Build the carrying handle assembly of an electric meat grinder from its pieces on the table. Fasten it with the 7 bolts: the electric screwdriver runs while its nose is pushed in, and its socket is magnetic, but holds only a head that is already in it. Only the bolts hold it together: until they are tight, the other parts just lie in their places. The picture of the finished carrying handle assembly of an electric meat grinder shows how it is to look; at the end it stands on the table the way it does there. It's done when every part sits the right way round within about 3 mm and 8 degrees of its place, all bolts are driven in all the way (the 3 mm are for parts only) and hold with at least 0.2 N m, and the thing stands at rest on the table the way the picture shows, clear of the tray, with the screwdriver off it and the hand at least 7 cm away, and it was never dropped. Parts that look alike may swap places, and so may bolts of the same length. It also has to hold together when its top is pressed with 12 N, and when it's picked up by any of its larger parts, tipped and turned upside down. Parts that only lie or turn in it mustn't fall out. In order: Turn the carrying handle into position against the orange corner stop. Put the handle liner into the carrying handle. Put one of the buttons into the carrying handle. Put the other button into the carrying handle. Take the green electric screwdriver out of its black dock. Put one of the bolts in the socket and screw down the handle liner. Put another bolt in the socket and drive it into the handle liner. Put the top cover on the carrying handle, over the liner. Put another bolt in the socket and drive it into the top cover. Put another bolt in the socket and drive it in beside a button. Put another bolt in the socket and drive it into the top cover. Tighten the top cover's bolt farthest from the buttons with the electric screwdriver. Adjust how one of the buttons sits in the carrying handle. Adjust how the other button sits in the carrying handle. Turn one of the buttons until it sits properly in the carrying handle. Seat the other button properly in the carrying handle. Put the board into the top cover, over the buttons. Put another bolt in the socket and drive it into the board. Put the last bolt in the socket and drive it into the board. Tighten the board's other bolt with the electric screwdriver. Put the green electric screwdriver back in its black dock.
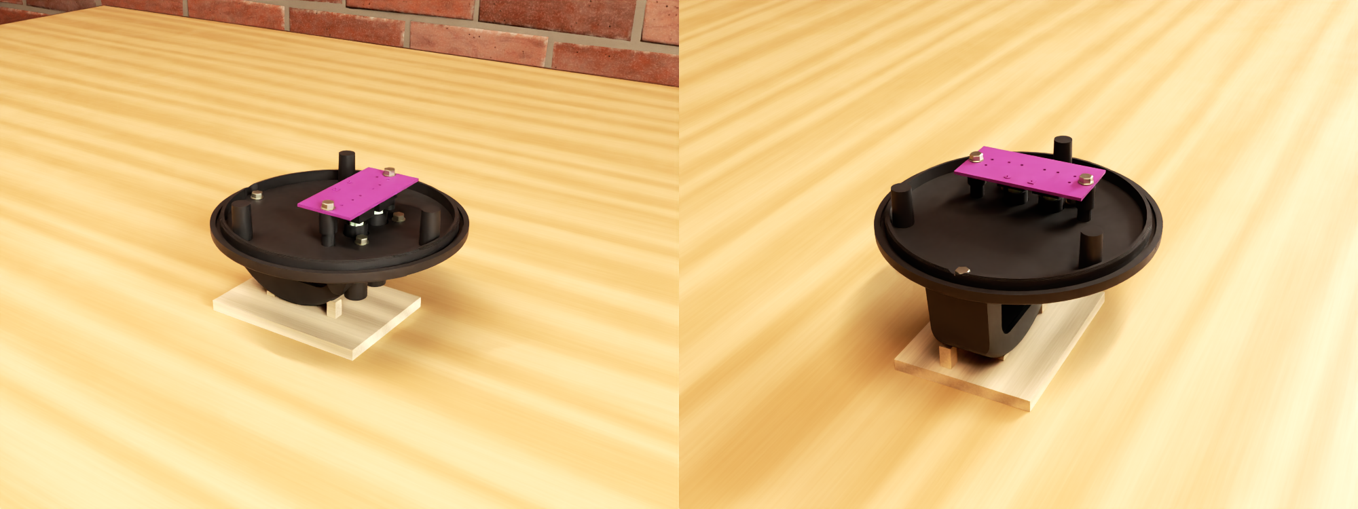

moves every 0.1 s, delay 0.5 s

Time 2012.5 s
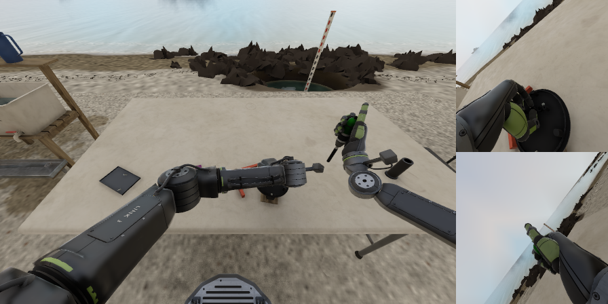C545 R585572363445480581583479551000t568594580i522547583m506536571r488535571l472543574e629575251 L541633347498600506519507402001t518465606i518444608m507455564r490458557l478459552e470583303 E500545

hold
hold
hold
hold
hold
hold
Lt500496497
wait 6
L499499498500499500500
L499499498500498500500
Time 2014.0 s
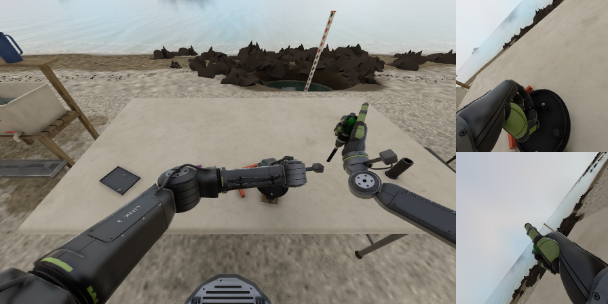C545 R585572363445480581583479551000t568594580i522547583m506536571r488535571l472543574e629575251 L541633347498600506519507402001t518465606i518444608m507455564r490458557l478459552e470583303 E500545

L499499499500497500500t500496498
L499498499500497500500
L499498499501497500500
L499499499501497500500
L499499499500497500500
L499499499500497499500
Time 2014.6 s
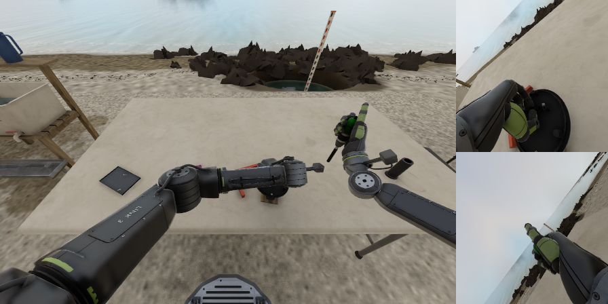C545 R585572363445480581583479551000t568594580i522547583m506536571r488535571l472543574e629575251 L541633346498600506521507403001t518465606i518444608m507455564r490458557l478459552e471583303 E500545

L499498499500497500500
L499498499500497500500
L499498499500497500500
L499499499500497500500
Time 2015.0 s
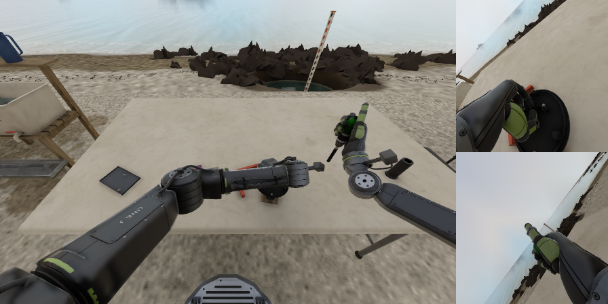C545 R585572363445480581583479551000t568594580i522547583m506536571r488535571l472543574e629575251 L541633347498600507526507404001t518465606i518444608m507455564r490458557l478459552e473583302 E500545

L499499499500497500500
L499499499500497500500
hold
hold
